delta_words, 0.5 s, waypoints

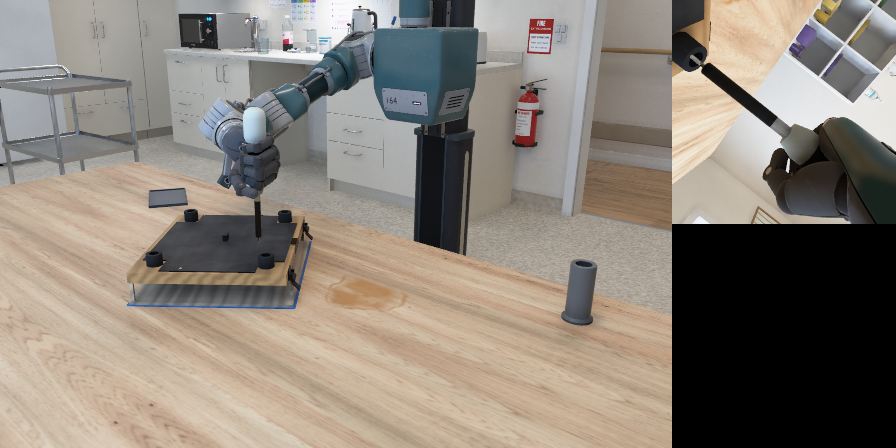R -150 258 947, -22 14 -96, 97 16 -20, 0, tips 35 65 102, 20 38 67, 5 37 67, -10 33 63, -22 32 59. Base. Camera 472, 0 32 95, 100 1 0

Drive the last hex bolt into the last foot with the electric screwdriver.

R right 9 up 1 near 16 tipnear 4 tipright 1t499501500i501507490m500507493r499509492l500508490 B500500500
